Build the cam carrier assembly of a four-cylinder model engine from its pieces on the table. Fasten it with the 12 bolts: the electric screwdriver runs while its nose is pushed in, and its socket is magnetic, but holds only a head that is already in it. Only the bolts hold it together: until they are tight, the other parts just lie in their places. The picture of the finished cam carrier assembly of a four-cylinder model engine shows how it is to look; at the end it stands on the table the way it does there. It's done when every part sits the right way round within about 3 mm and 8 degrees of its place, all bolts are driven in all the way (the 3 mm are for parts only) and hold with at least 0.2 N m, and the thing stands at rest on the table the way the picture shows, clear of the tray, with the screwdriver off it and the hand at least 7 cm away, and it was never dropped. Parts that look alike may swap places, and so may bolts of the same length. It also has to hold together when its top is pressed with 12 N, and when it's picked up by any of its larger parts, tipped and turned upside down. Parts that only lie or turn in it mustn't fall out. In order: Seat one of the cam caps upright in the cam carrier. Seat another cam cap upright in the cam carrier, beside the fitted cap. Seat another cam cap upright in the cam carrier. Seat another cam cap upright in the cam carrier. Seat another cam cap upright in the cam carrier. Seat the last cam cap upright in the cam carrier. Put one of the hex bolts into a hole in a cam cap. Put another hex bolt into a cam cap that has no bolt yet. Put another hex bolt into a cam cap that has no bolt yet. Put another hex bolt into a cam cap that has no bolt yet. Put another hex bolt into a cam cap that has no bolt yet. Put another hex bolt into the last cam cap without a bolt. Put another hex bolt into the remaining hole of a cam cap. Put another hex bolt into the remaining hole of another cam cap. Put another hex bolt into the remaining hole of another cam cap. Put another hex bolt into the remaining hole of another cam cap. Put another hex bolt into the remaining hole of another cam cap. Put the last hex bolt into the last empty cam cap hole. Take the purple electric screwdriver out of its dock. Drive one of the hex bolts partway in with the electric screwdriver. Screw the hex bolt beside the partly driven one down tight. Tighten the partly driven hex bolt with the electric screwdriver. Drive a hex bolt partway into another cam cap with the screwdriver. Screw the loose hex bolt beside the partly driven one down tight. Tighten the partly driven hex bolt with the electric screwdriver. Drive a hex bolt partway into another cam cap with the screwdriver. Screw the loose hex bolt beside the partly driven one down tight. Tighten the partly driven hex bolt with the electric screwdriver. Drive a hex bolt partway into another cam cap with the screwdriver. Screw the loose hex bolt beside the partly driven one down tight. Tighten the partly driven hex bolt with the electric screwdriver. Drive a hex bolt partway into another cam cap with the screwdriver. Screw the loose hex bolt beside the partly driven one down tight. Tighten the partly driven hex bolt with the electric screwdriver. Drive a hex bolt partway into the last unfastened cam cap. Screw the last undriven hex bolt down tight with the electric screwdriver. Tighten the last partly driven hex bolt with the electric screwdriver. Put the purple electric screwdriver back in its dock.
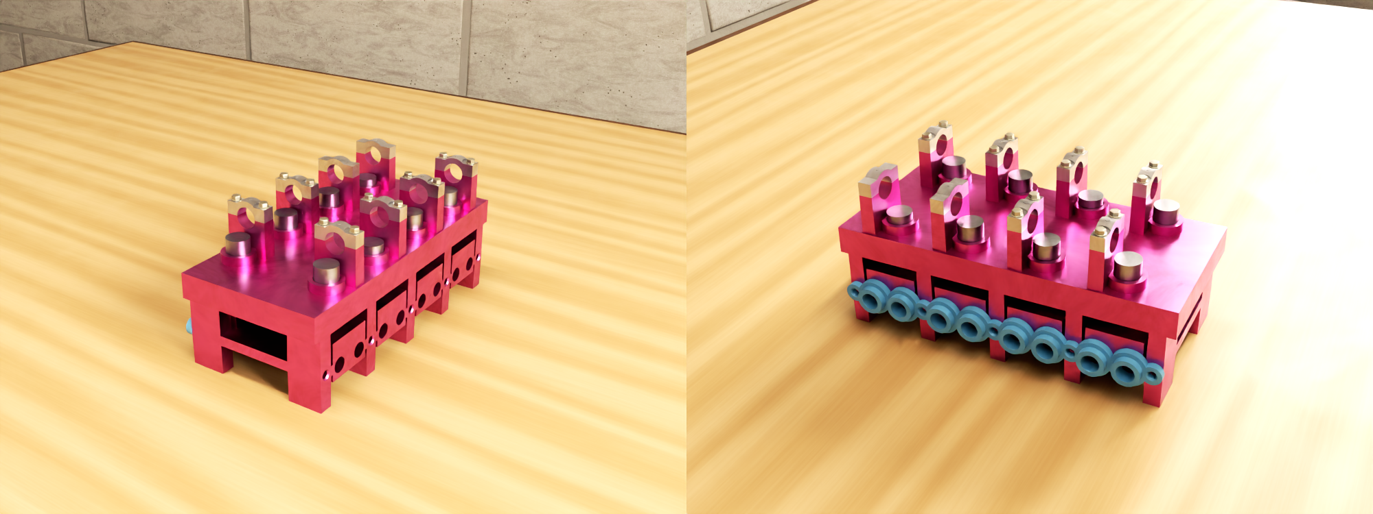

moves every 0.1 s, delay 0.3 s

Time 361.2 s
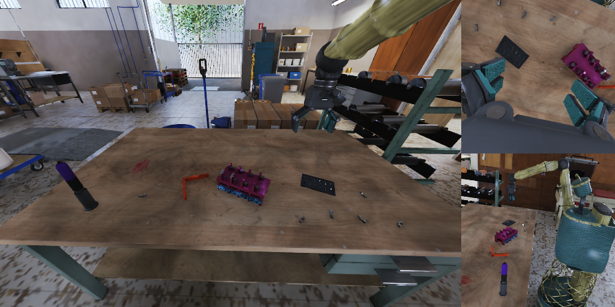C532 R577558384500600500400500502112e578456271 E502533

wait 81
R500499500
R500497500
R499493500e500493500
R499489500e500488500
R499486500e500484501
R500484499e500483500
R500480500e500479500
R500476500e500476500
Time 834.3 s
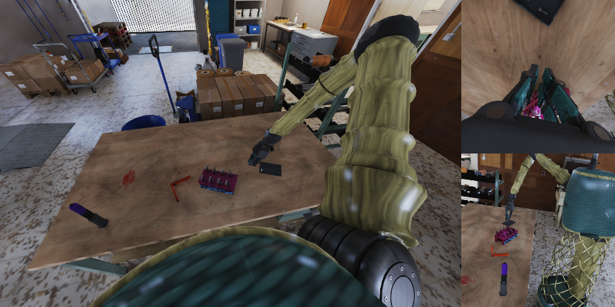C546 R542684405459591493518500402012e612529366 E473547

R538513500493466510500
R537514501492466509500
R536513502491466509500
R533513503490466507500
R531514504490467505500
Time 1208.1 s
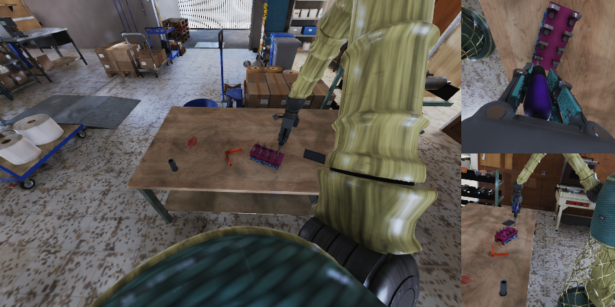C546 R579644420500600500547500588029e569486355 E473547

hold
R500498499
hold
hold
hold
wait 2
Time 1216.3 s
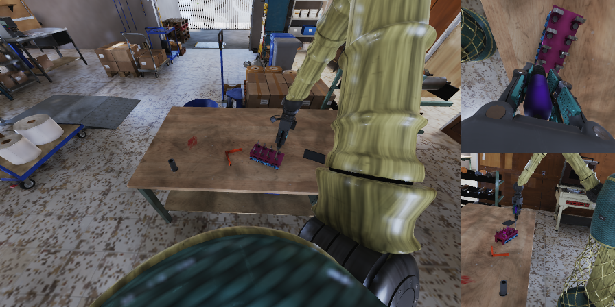C546 R576647418500600499547501588029e568486355 E473547

hold
hold
hold
hold
hold
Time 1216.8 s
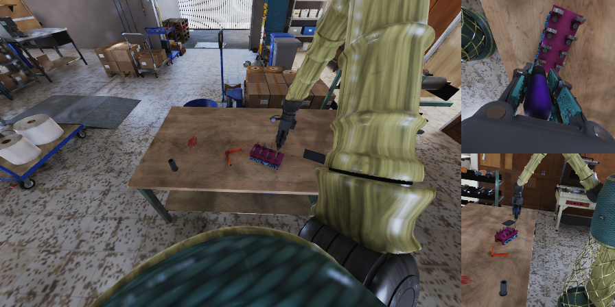C546 R576647418500600499547500588029e568486355 E473547

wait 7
R500497500
R501494501
R505492503
R509492504
R507495503
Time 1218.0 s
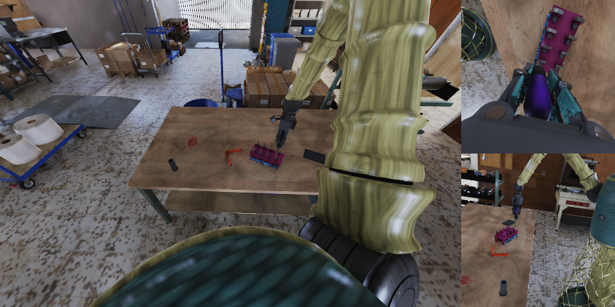C546 R577645418500600499547501588029e568486355 E473547

R503498501
hold
R500499500
hold
hold
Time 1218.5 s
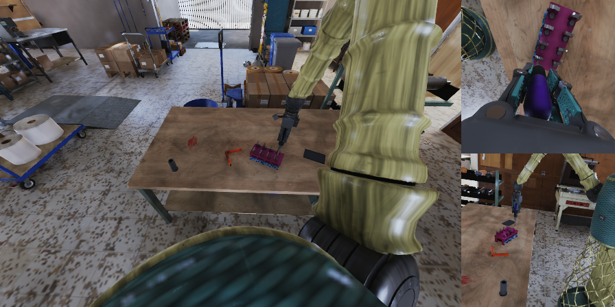C546 R579644419500600499547501588029e570486354 E473547

hold
hold
hold
R499498499
hold
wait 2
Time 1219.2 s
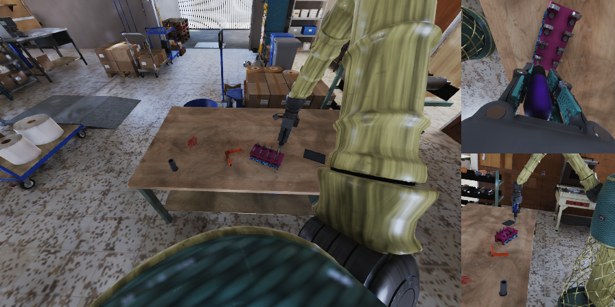C546 R579644420500600499547501588029e570486354 E473547

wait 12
R498498499
R494499496
R490501495
R491502495
R494502497
R497501498
R499500499
hold
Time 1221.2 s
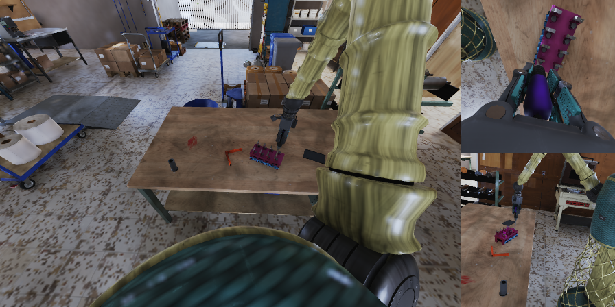C546 R576646418500600499547500588029e568486355 E473547

R500499500
hold
R499500499
hold
hold
hold
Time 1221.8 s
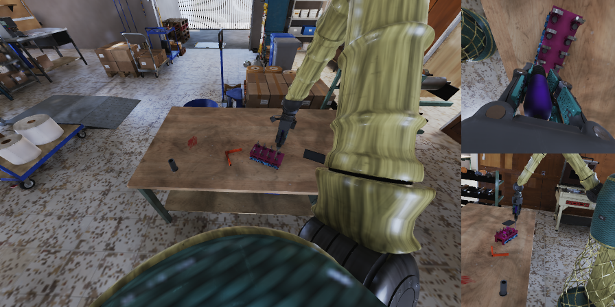C546 R576646418500600499547501588029e568486355 E473547

hold
R499499499
hold
hold
hold
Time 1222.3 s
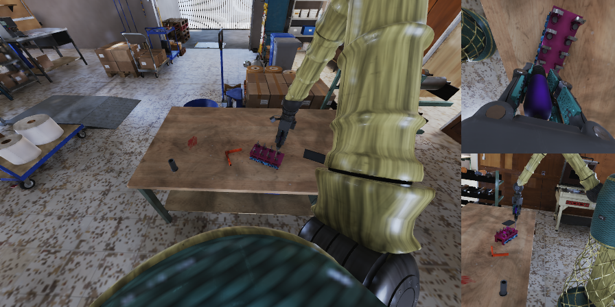C546 R576647418500600499547500588029e568486355 E473547

hold
hold
hold
hold
hold
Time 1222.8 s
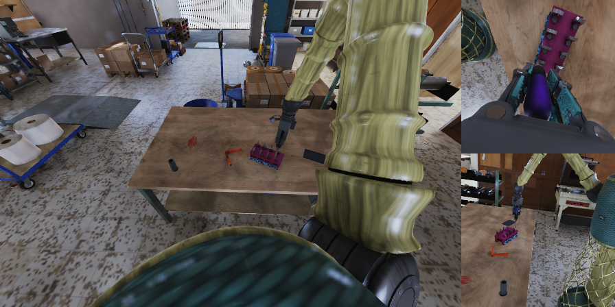C546 R576647418500600499547500588029e568486356 E473547

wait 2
R500499500
hold
R500498500
R500498500
hold
R499499500
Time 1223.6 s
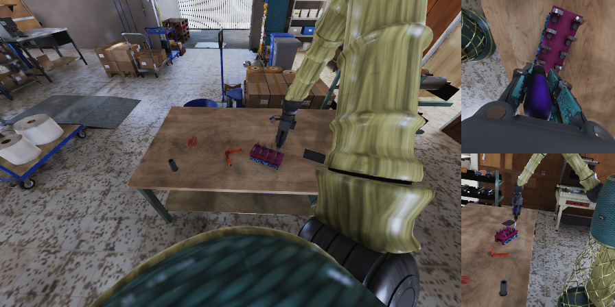C546 R576647418500600499547500588029e568487356 E473547

hold
hold
R500499499
R500499499
hold
